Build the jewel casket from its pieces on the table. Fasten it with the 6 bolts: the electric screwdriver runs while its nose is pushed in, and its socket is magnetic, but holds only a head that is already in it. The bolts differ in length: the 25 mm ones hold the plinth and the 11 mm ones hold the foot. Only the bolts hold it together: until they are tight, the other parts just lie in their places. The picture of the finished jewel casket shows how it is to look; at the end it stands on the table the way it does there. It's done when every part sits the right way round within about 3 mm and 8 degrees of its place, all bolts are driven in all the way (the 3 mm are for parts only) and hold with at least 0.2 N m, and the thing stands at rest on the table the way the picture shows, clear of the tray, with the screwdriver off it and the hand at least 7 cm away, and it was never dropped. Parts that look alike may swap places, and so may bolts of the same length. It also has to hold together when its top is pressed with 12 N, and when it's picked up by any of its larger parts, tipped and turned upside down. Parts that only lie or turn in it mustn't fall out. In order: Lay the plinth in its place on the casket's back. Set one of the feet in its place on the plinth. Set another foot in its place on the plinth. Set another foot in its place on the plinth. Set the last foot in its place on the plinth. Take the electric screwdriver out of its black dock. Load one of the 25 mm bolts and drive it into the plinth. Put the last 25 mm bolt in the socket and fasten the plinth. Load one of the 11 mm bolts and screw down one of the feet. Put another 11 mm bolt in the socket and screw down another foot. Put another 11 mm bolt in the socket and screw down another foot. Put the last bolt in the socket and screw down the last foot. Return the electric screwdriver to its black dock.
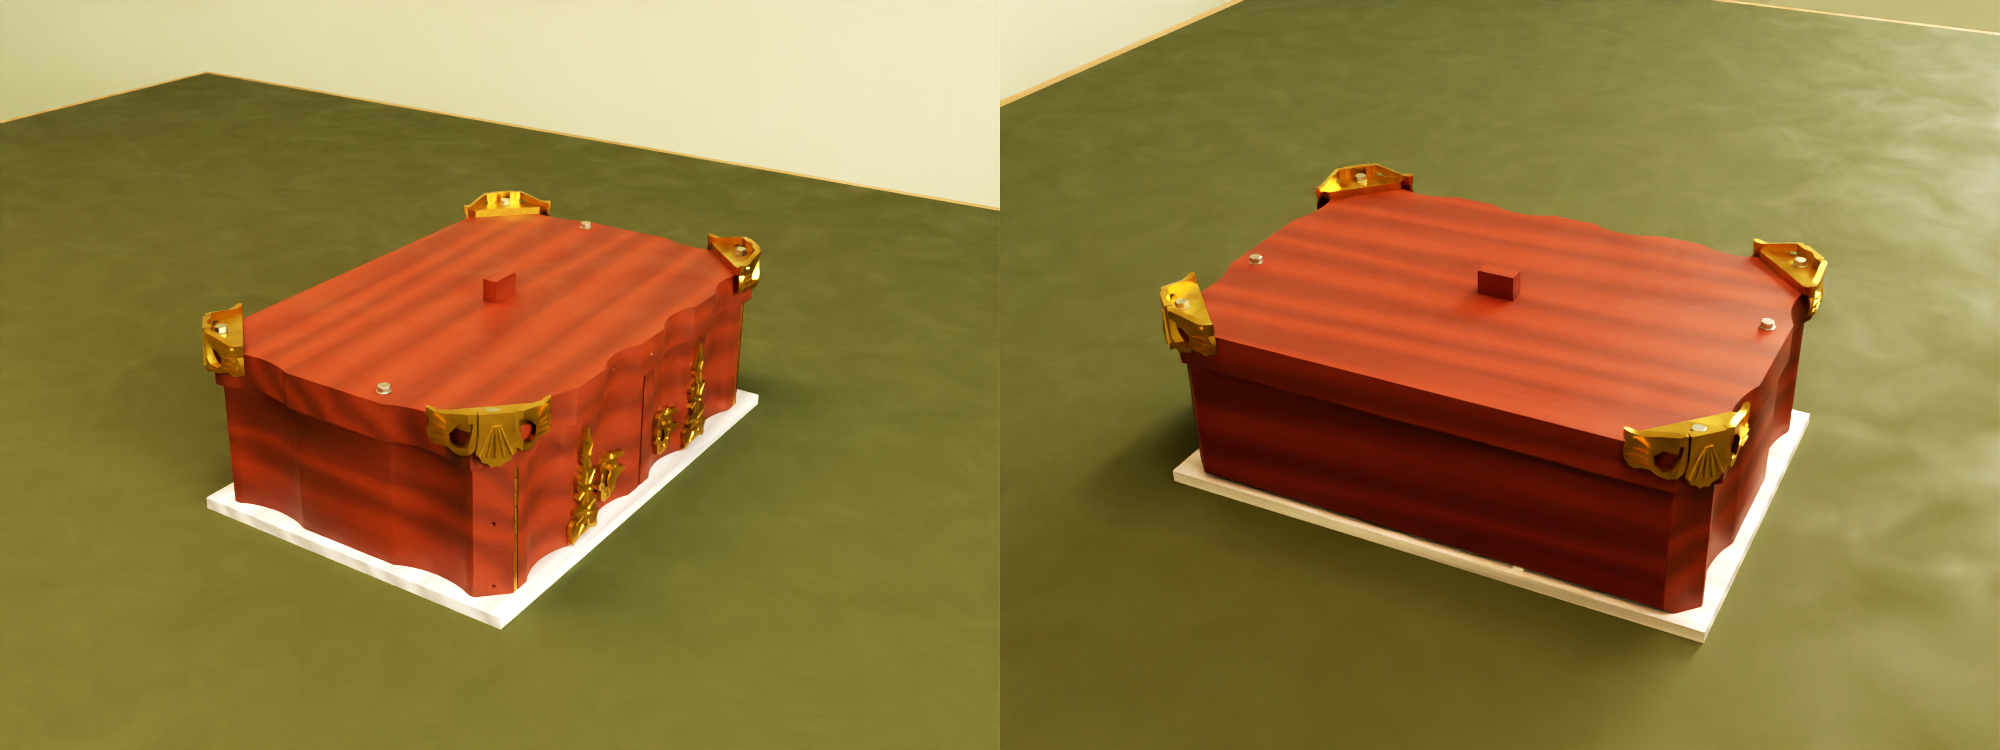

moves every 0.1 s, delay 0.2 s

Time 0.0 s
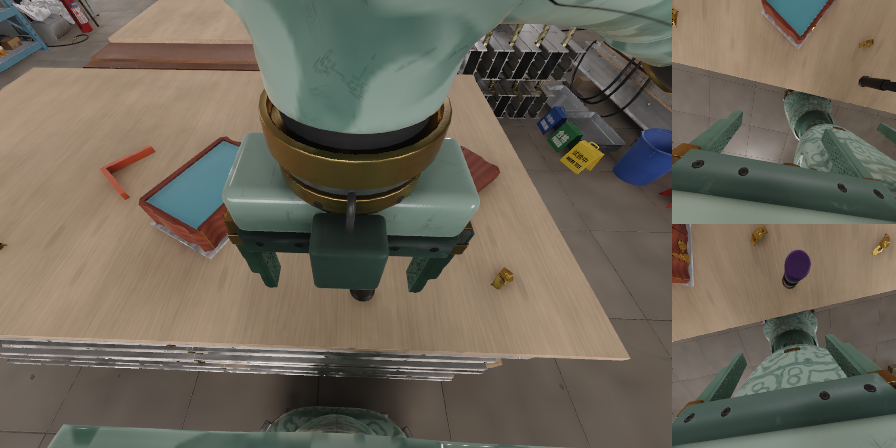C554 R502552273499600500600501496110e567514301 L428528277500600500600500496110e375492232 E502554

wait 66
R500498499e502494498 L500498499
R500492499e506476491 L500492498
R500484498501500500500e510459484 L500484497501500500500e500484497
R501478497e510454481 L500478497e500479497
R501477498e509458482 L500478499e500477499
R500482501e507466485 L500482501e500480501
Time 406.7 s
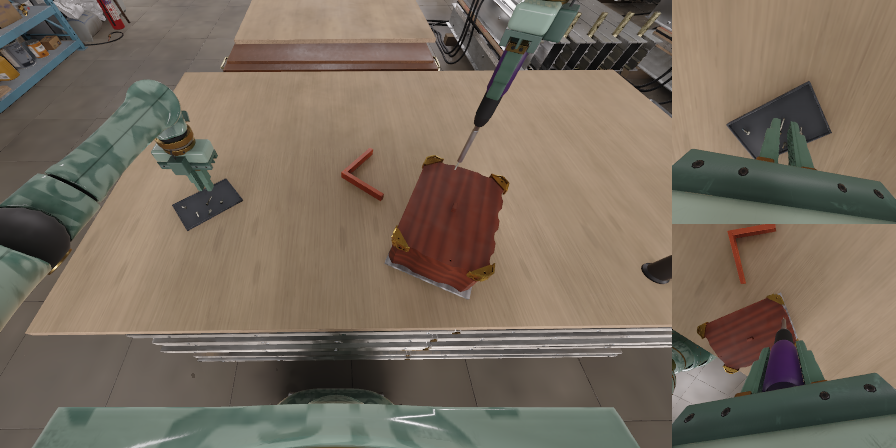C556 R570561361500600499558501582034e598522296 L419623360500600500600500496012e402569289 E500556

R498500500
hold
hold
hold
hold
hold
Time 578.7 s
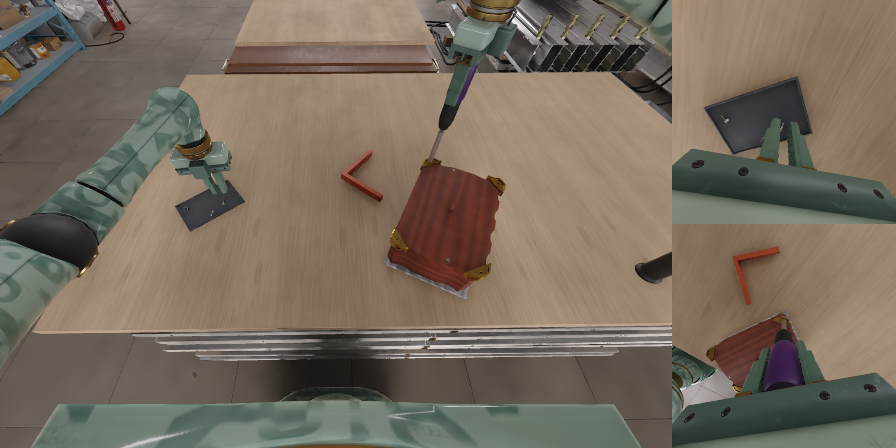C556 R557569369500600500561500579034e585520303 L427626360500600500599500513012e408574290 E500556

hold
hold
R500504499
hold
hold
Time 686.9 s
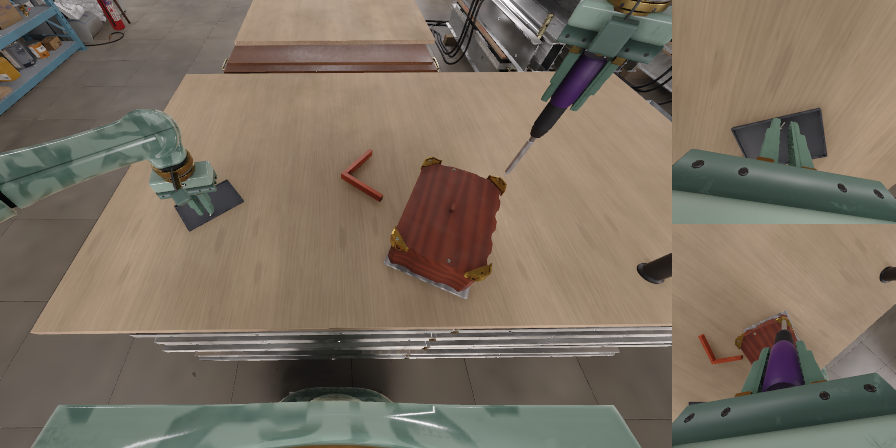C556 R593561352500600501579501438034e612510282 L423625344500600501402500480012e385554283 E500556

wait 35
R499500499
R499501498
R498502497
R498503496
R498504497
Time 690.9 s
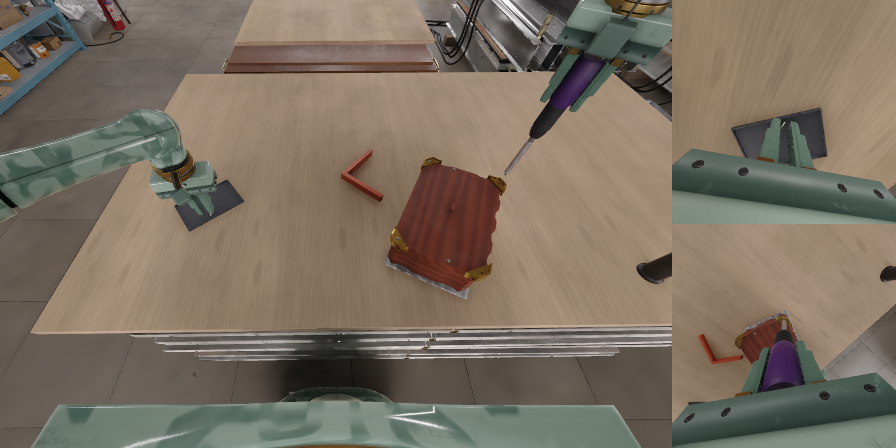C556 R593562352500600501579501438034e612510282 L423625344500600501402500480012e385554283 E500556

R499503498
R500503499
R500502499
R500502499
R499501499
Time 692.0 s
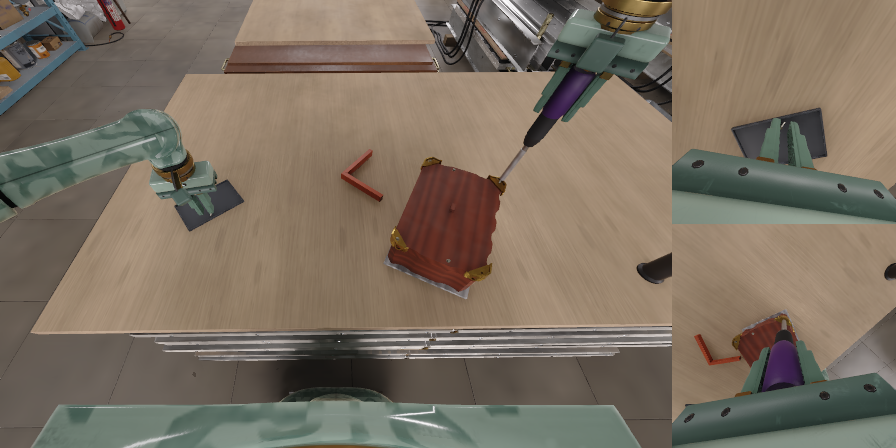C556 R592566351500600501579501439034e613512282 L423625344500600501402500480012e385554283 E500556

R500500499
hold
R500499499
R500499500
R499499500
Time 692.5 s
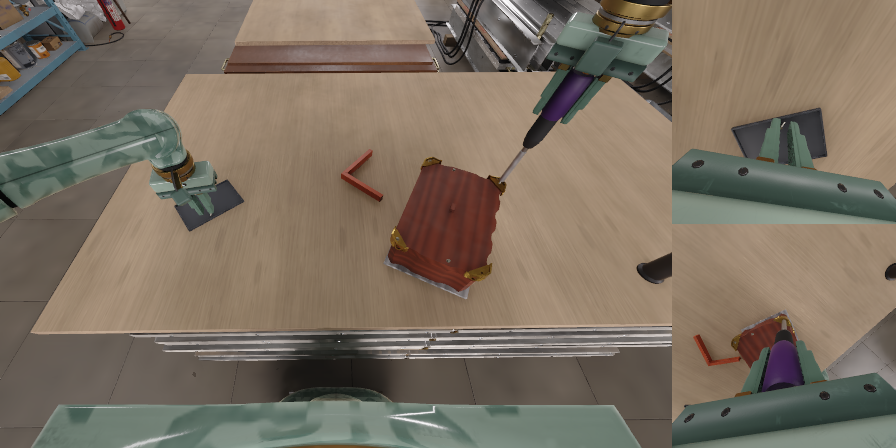C556 R593567351500600501579501439034e614512282 L423625344500600501402500480012e385554283 E500556

hold
hold
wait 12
R500499499
R500502499
R500504499
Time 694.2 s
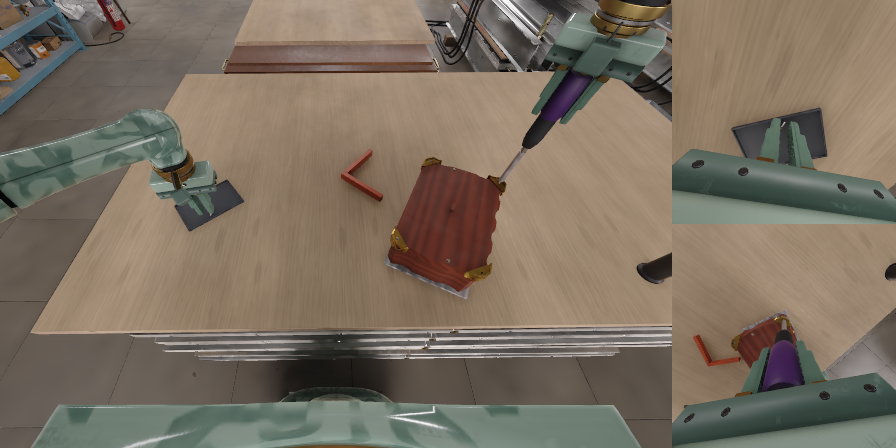C556 R592567351500600501579500439034e613512282 L423625344500600501402500480012e385554283 E500556

R500504500
R500504500
R500504500
hold
hold
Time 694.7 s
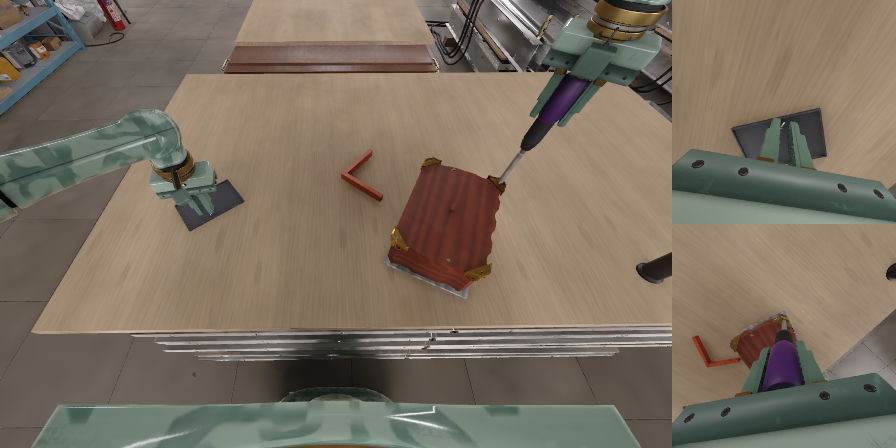C556 R593568352500600501579500439034e614513283 L423625344500600501402500480012e385554284 E500556

R500503499
R500504499
hold
hold
hold
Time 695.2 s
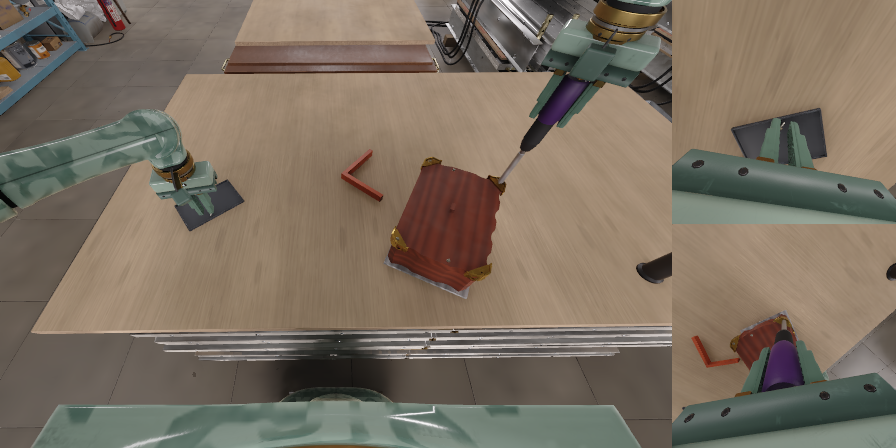C556 R593568352500600501579500439034e614513283 L423625344500600501402500480012e385554284 E500556

R500504500
hold
hold
hold
R500504500
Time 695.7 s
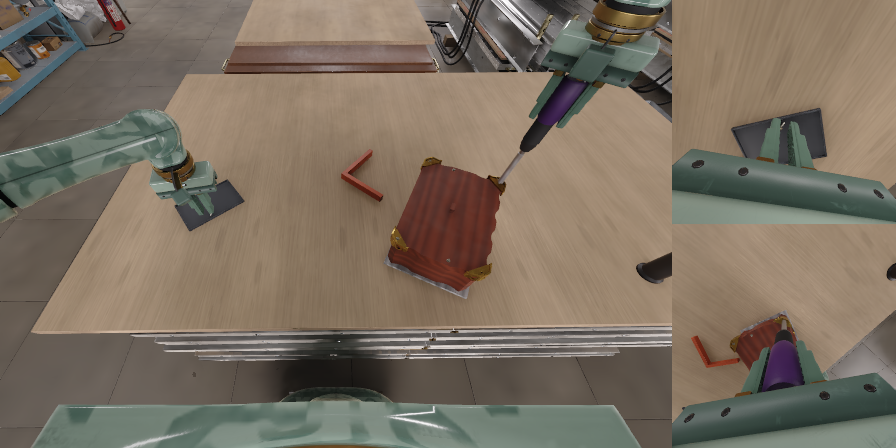C556 R593569352500600501579500439034e614513283 L423625344500600501402500480012e385554284 E500556

hold
hold
hold
R500504499
hold
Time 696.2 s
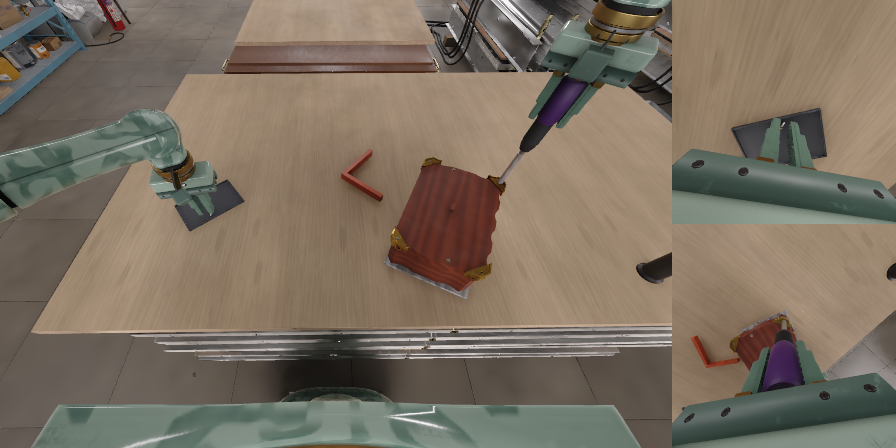C556 R593569352501600501579500439034e614513283 L423625344500600501402500480012e385554284 E500556

R500504500
hold
hold
hold
hold
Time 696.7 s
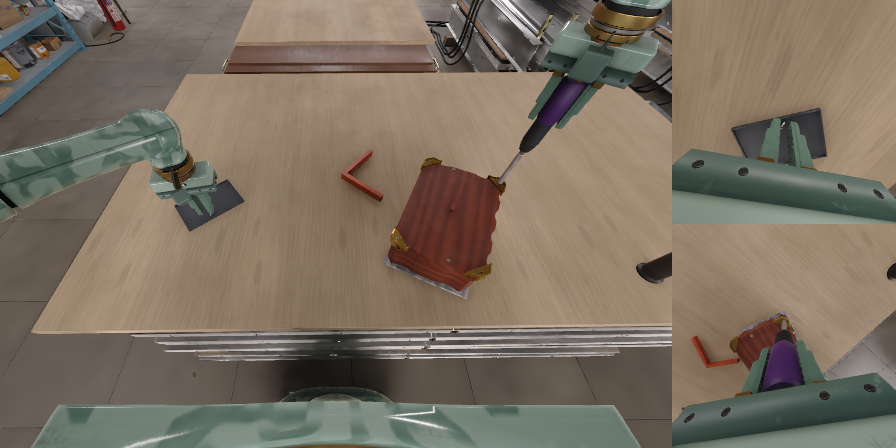C556 R592569352501600501579500439034e614513283 L423625344500600501402500480012e385554284 E500556

R500505500
hold
hold
hold
hold
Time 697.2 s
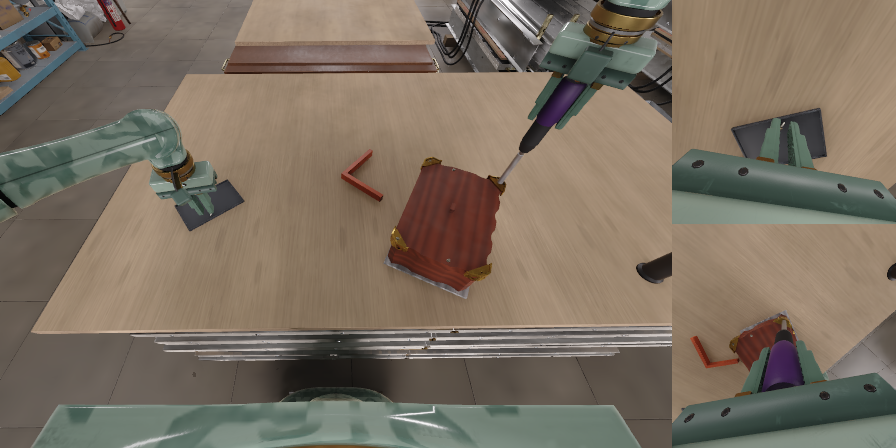C556 R592569352501600501579500439034e614513283 L423625344500600501402500480012e385554284 E500556

hold
hold
hold
hold
hold
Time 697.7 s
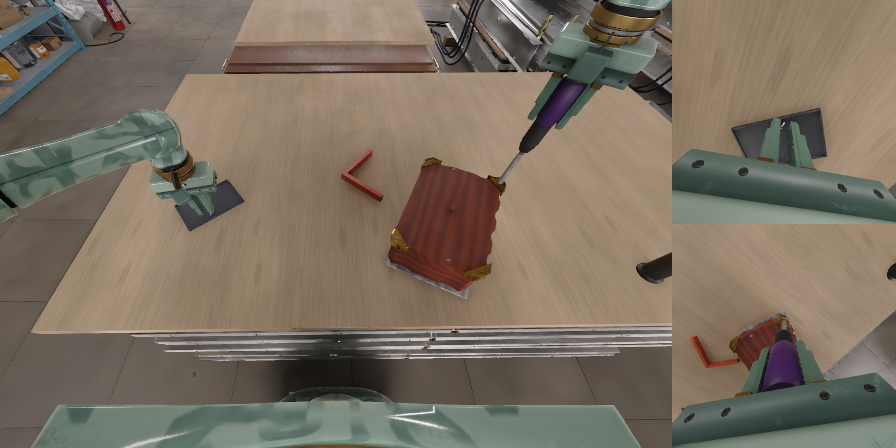C556 R592569352501600501579500439034e614513283 L423625344500600501402500480012e385554284 E500556

hold
R500505499
hold
R501504500
hold
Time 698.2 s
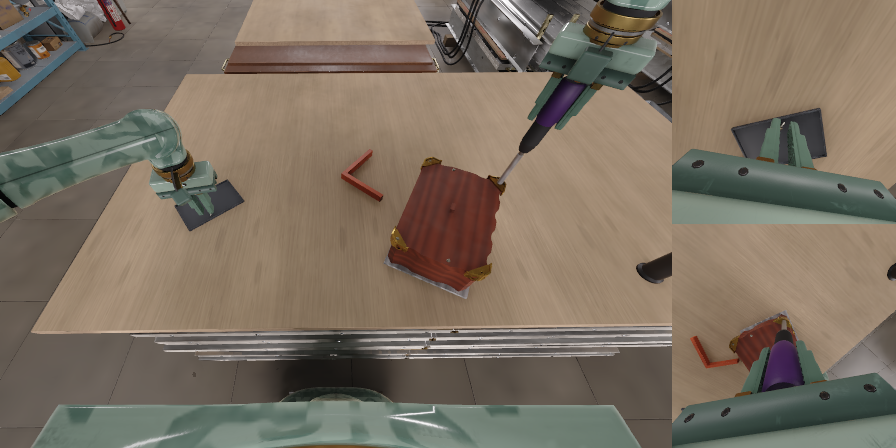C556 R592570352501600501579500439034e614513283 L423625344500600501402500480012e385554284 E500556

R500504500
hold
hold
R500505500
hold
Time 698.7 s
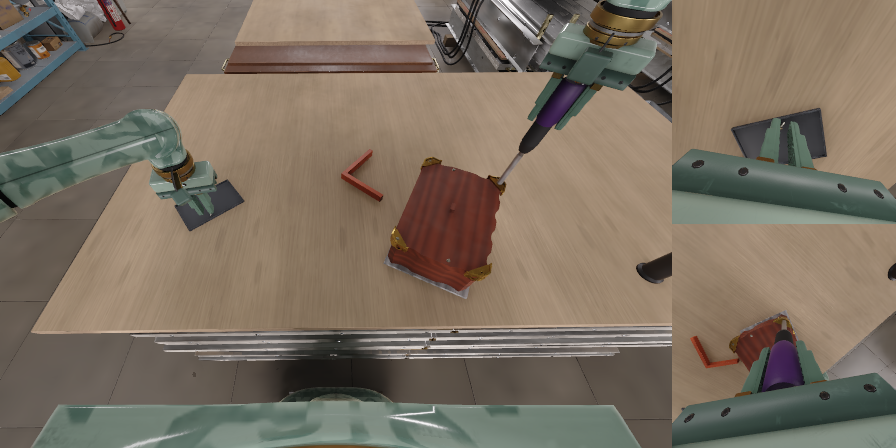C556 R593570352500600501579500439034e614513283 L423625344500600501402500480012e385554284 E500556

R500504500
hold
hold
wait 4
Re509539503
Le500499500
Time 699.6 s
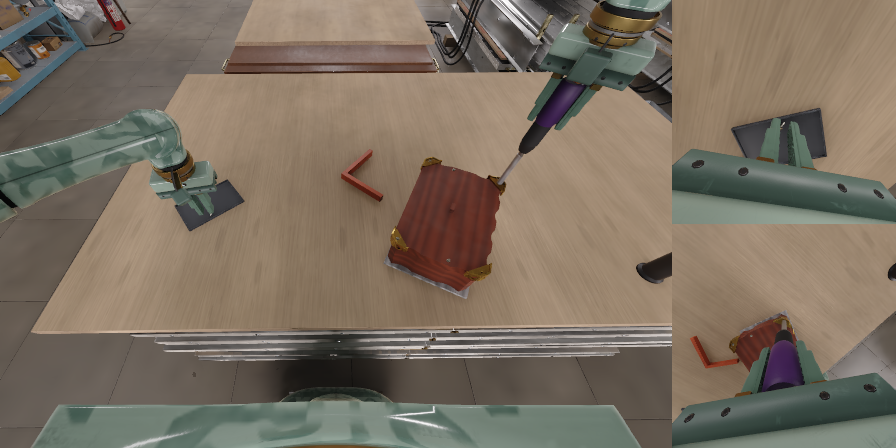C556 R593570352501600501579500439034e614513283 L423625344500600501402500480012e385554284 E500556

R502505500e505516499
R501504499
hold
hold
hold
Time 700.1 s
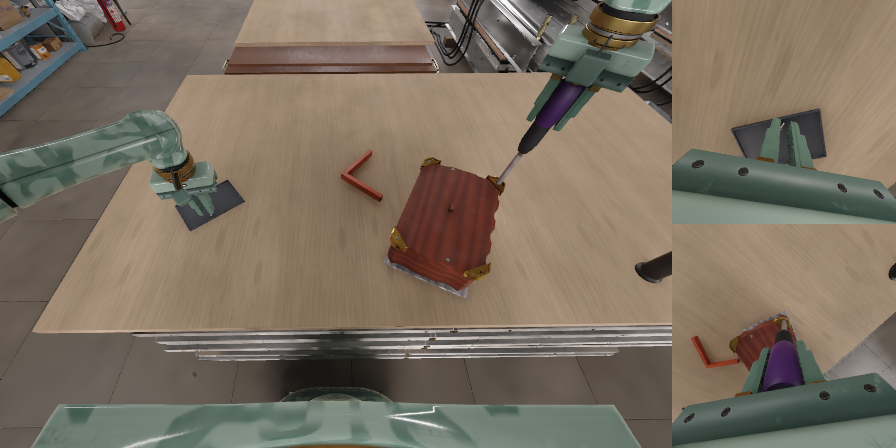C555 R593570352500600501579501438034e616523284 L423626344500600501402500480012e386554284 E500556

hold
hold
hold
R500503500500500500500
R500501500
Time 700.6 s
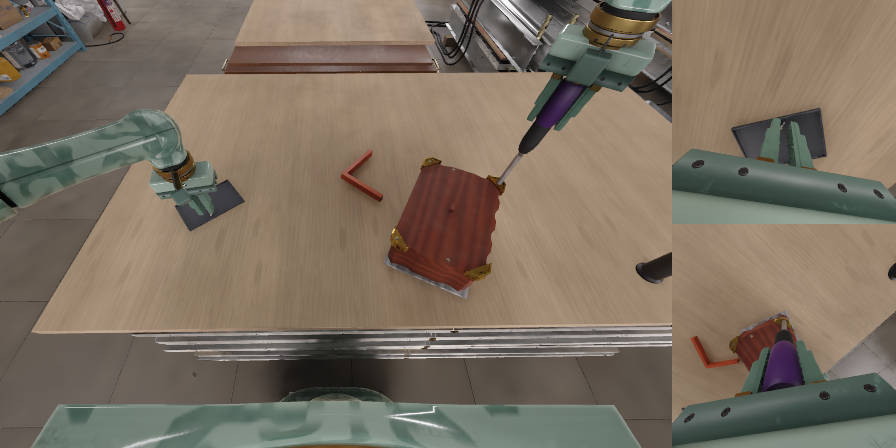C556 R593570352500600501579500438034e616523284 L423625344500600501402500480012e386554284 E500556

R501500500
R501499500
R501499500
R501498500
R500497500
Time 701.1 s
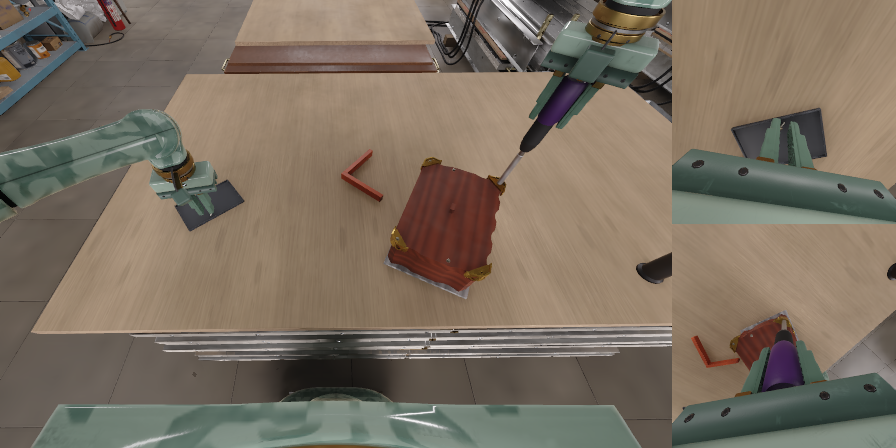C556 R593569352500600500579500439034e616522284 L423625344500600501402500480012e385554284 E500556

R500495499
R500493499
R500490499
R500489499
R499487499
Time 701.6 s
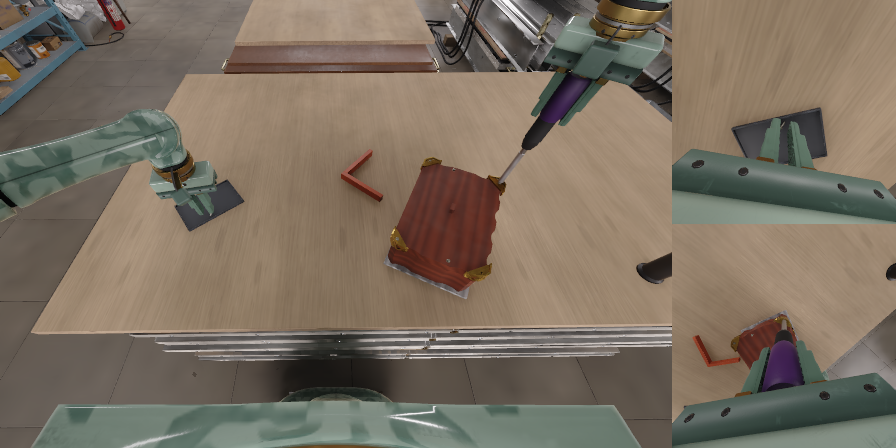C556 R593567352500600501579500438034e616522283 L423625344500600501402500480012e385554283 E500556

R499485499
R499486499
R499489499
R500492499
hold
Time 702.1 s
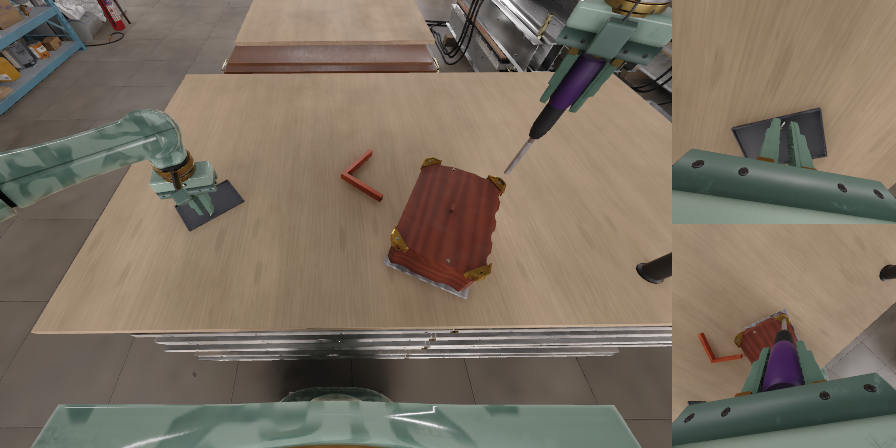C556 R592561352500600501579500439034e615519283 L423625344500600501402500480012e385554283 E500556

hold
hold
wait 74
L499501504500505500500
L498504510500512500500
R500498500 L499508512500514500500
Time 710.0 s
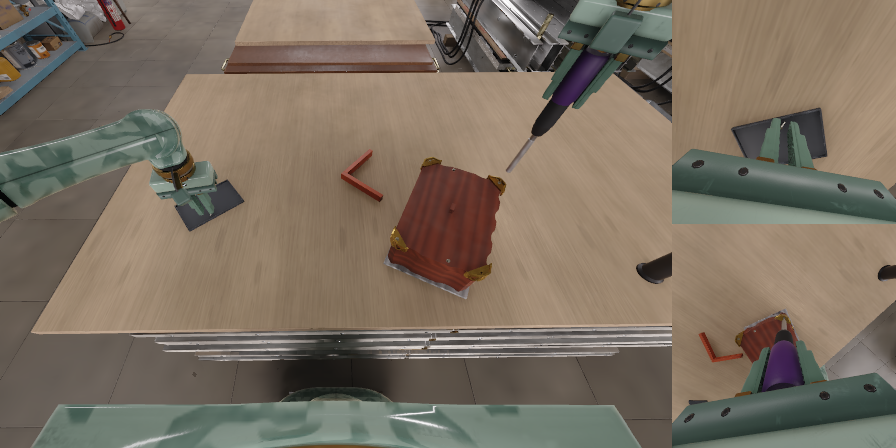C556 R592560351500600501579500438034e614518284 L423626345500600501401500483012e386554284 E500556

L499510511500513500500
L500507507500508500500
L500502502500503500500
hold
hold
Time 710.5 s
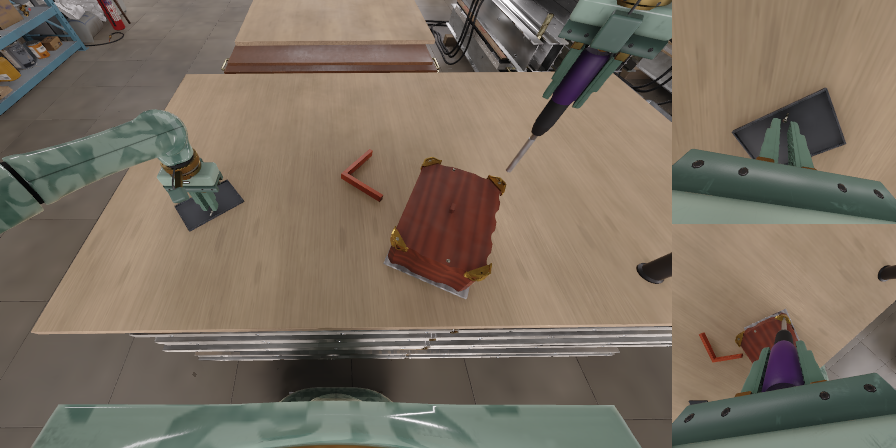C556 R593560352500600501579500438034e614518284 L423630349500600500400500502012e390557287 E500556

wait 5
L499501499
L499502499
L499502499
L500502499
L500503500
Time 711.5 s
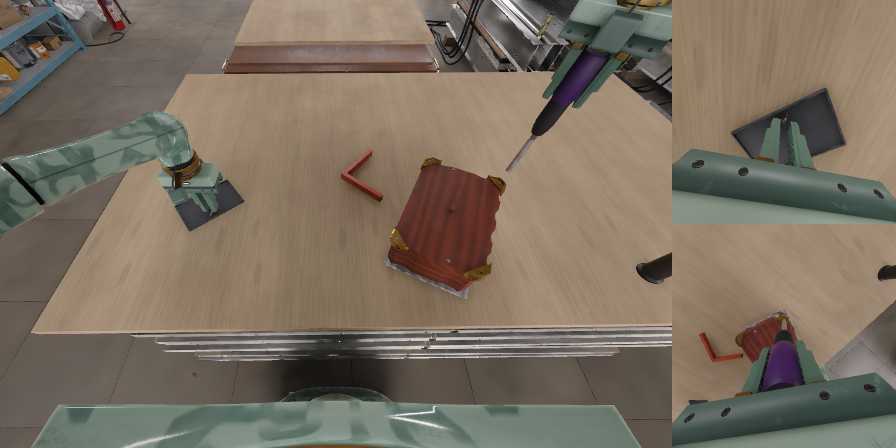C556 R592560352500600501579500438034e614518284 L422630349500600500400500502012e390557287 E500556

L500504500
L500504500
L500503499
L500501499
L499500500
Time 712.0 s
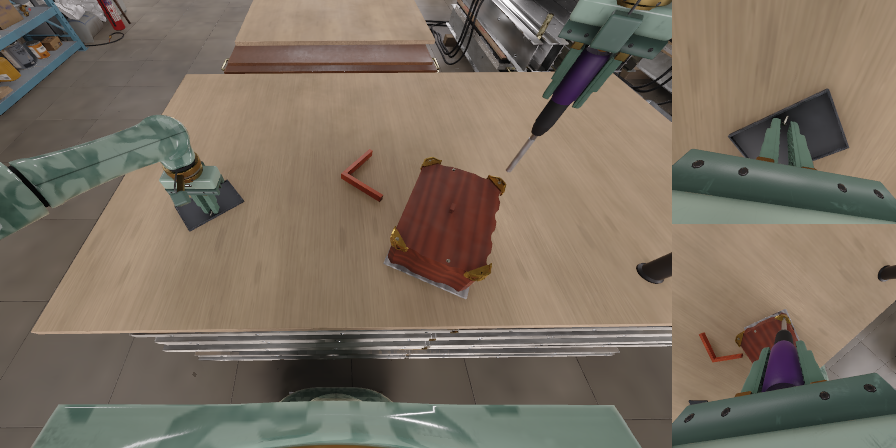C556 R592560352500600501579500438034e614518284 L422633349500600500400500502012e391559287 E500556

L499500500
L500500499
hold
L500499499
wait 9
L500500500500500500497
hold
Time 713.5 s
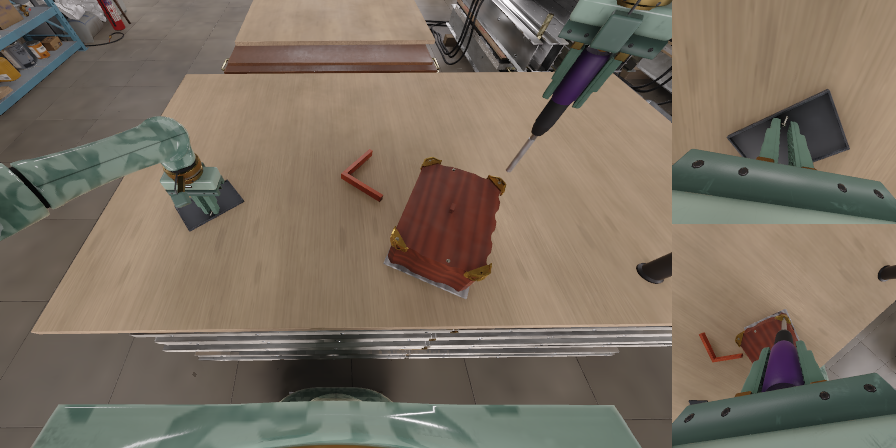C556 R592560352500600501579500438034e614518284 L422633349500600500400500502012e391559287 E500556

L500499499500500500497
hold
hold
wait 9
L500500501
L500500506
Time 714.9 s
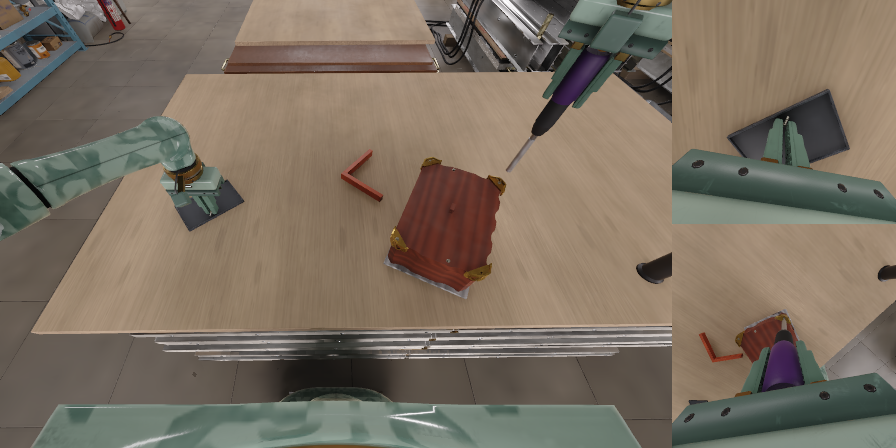C556 R592560352500600501579500438034e614518284 L422633349500600500400500502006e391559287 E500556

L500500509
L500499510
L499499509
hold
L500499500501500500505
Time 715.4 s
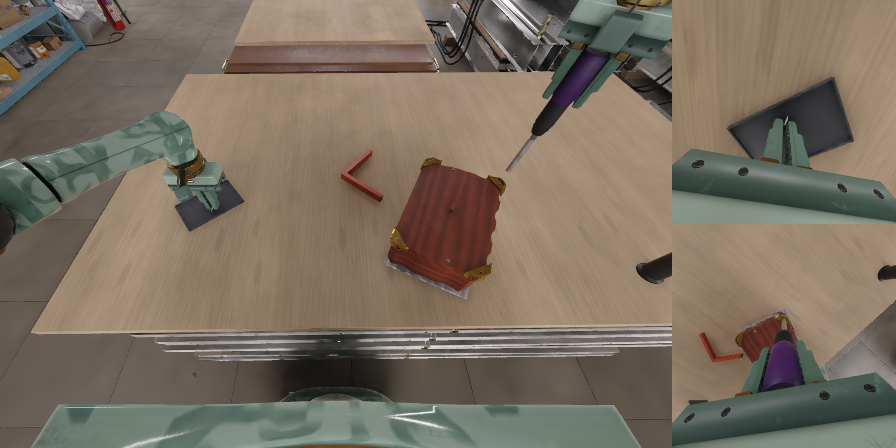C556 R592560352500600501579500438034e614518283 L422633354500600499400500502006e394559289 E500556

hold
hold
hold
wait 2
L500500498
L499499493
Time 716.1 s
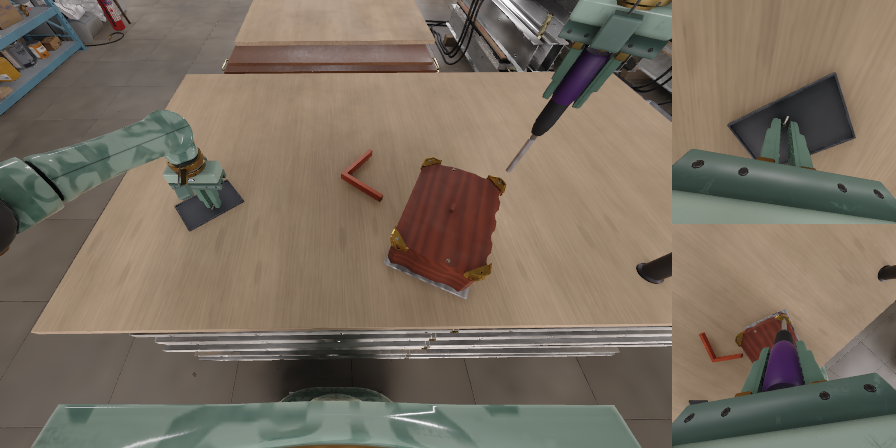C556 R593560352500600501579500438034e614518284 L422633354500600500400500502011e394559289 E500556

L499499489
L499500489
L499501491
L500500495
hold
